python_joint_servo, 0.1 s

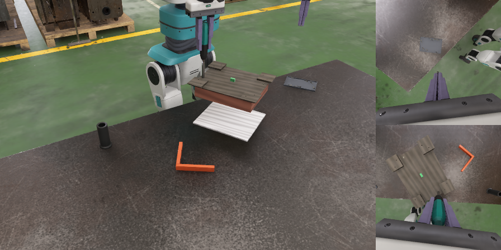R joints 122 54 -108 115 -70 90 75, 392 -237 316, 0 0 -100, -29 -96 0, 27. L joints 69 73 -55 110 -91 106 -15, 399 390 262, -1 1 -100, -76 -65 0, 2. Torso joints 403. Base. Camera 1230 -1031 802, -61 52 -59, 65 76 0
right.servo_j([2.129, 0.947, -1.881, 2.013, -1.216, 1.579, 1.312])
right.gripper.move(0.027)
left.servo_j([1.200, 1.280, -0.964, 1.913, -1.592, 1.849, -0.267])
left.gripper.move(0.002)
torso.move(0.403)
base.move(0.000, 0.000, 0.000)

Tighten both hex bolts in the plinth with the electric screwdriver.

right.servo_j([2.130, 0.952, -1.880, 2.017, -1.217, 1.572, 1.315])
right.gripper.move(0.017)
left.gripper.move(0.000)
